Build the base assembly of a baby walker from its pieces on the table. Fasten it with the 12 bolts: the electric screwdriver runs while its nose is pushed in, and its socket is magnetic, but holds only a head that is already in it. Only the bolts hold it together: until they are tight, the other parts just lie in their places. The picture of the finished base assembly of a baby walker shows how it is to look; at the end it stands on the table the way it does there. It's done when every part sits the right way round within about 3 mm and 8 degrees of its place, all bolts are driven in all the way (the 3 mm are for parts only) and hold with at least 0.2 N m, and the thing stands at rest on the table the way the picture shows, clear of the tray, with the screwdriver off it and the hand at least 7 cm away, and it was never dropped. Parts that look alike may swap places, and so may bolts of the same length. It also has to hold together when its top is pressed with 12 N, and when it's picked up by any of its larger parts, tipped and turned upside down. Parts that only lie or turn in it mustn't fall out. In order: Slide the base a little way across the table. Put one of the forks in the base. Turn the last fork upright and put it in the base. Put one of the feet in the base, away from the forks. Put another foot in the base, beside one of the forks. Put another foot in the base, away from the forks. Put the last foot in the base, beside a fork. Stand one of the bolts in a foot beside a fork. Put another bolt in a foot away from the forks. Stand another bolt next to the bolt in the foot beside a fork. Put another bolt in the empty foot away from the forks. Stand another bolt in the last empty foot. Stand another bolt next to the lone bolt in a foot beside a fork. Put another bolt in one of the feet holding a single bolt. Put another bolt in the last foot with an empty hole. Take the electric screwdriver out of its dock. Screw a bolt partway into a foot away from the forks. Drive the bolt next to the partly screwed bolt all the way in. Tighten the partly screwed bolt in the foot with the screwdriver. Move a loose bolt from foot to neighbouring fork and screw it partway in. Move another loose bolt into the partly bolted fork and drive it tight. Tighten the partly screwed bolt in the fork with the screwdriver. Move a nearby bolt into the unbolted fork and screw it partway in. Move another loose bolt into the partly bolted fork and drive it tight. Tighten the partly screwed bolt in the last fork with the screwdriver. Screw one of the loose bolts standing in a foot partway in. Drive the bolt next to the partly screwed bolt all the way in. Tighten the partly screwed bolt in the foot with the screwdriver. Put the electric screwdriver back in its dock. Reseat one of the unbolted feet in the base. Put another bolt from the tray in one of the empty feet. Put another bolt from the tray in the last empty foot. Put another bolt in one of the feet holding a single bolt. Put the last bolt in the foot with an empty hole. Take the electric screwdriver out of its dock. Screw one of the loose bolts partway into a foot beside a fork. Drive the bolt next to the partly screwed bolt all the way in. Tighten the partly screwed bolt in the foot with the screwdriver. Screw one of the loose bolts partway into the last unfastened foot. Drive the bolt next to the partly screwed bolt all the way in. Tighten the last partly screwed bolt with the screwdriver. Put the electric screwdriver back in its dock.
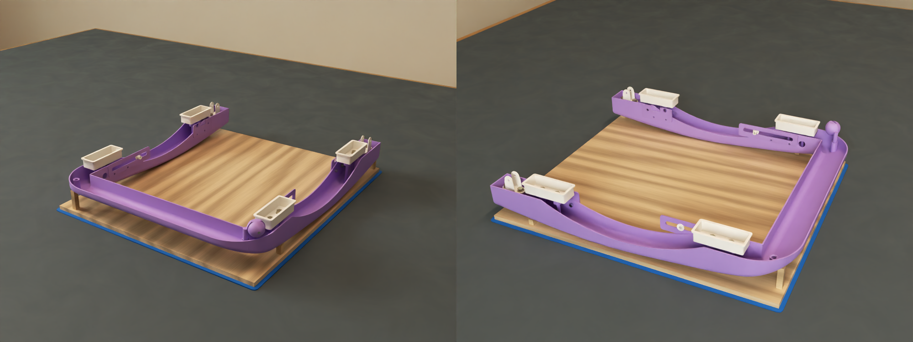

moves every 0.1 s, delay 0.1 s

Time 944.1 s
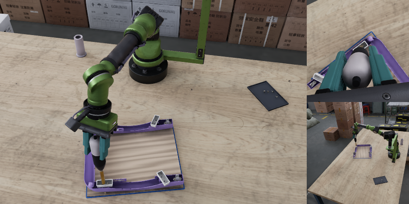C546 R461689384489596473408500538036e496640472

R505499501
R503499501
hold
hold
hold
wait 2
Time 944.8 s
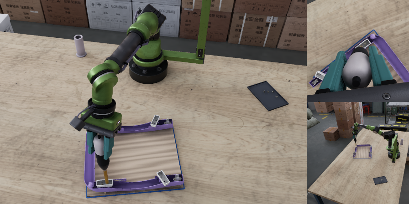C546 R463689384489596473408500538036e497639472

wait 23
R501499500
R501499500500499500500
hold
hold
hold
hold
hold
hold
hold
R500500500
R500501500
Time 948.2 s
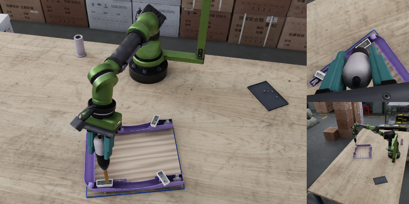C546 R463689384489596473407500537036e497639472

R500502500
R501502500
R501502500
R500503500
R500504500
